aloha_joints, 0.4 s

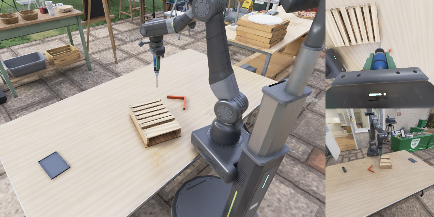R joints -23 30 78 0 72 -63, 548 134 1068, 0 1 -100, 100 -9 0, 32. Torso joints 473. Base. Camera -498 633 1645, 71 -36 -61, -46 -89 0
[-0.395, 0.527, 1.356, 0.004, 1.256, -1.093, 0.29, 0.473, 0.000, 0.000, 0.000]

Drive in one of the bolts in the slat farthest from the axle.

[-0.554, 0.615, 1.254, 0.006, 1.267, -0.966, 0.00, 0.473, 0.000, 0.000, 0.000]
